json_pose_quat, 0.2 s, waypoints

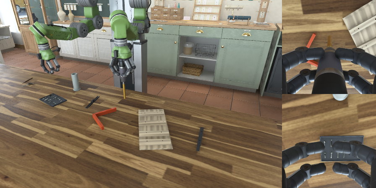R 490 -199 154, -9 1 -100, 20 98 -1, 10, tips 18 -13 131, 18 13 131, -18 13 131, -18 -13 131. L 496 301 219, -1 0 -100, 9 100 0, 13, tips 19 15 129, 18 -14 129, -18 -13 130, -18 14 130. Base. Camera 1292 784 589, -80 -39 -46, -43 90 -1
{"right": {"position": [0.490, -0.199, 0.154], "rotation": [0.044, -0.101, -0.994, -0.001], "gripper": 0.010, "thumb": [0.018, -0.013, 0.131], "index": [0.018, 0.013, 0.131], "middle": [-0.018, 0.013, 0.131], "ring": [-0.018, -0.013, 0.131]}, "left": {"position": [0.496, 0.301, 0.219], "rotation": [0.005, -0.044, -0.999, -0.001], "gripper": 0.013, "thumb": [0.019, 0.015, 0.129], "index": [0.018, -0.014, 0.129], "middle": [-0.018, -0.013, 0.130], "ring": [-0.018, 0.014, 0.130]}, "base": [0.000, 0.000, 0.000]}

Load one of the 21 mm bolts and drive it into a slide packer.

{"right": {"position": [0.490, -0.200, 0.155], "rotation": [0.044, -0.096, -0.994, -0.005]}, "left": {"position": [0.494, 0.299, 0.220], "rotation": [0.000, -0.044, -0.999, 0.000], "gripper": 0.000, "thumb": [0.018, 0.011, 0.127], "index": [0.019, -0.005, 0.123], "middle": [-0.017, -0.004, 0.125], "ring": [-0.017, 0.003, 0.123]}, "base": [0.015, 0.005, 0.001]}
